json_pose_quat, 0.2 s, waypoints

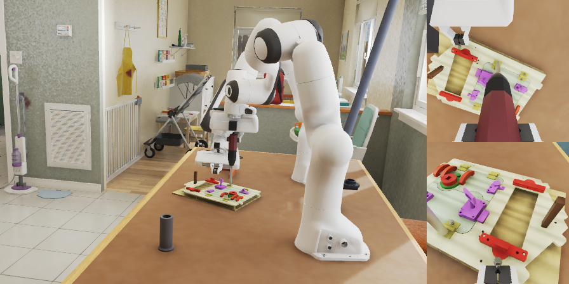R 470 -152 63, 0 87 -50, 100 0 0, 2. L 392 -89 228, 1 0 -100, -100 0 -1, 34. Camera 208 1623 590, 15 -96 -22, -99 -16 4
{"right": {"position": [0.470, -0.152, 0.063], "rotation": [0.353, -0.611, -0.613, -0.354], "gripper": 0.002}, "left": {"position": [0.392, -0.089, 0.228], "rotation": [0.001, -0.708, 0.706, -0.004], "gripper": 0.034}}

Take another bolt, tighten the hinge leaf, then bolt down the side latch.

{"right": {"position": [0.470, -0.147, 0.056], "rotation": [0.352, -0.612, -0.613, -0.355], "gripper": 0.000}, "left": {"position": [0.391, -0.089, 0.226], "rotation": [0.000, -0.708, 0.706, -0.002], "gripper": 0.000}}
